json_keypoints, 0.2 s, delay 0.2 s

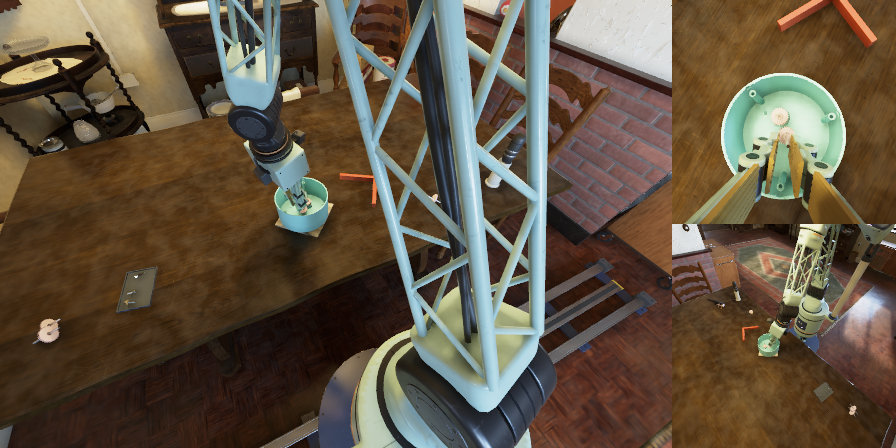R 587 65 84, 18 -17 -97, -93 -35 -11, 16. Base. Camera 48 180 670, 56 -25 -79, -41 -91 0
{"arm": {"points": [566.1, 85.8, 200.3, 603.8, 71.4, 85.9, 570.4, 58.7, 82.1]}, "base": [0.0, 0.0, 0.000]}

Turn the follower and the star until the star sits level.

{"arm": {"points": [569.4, 85.3, 200.3, 607.0, 62.1, 87.3, 571.9, 66.9, 80.4]}, "base": [0.0, 0.1, 0.000]}
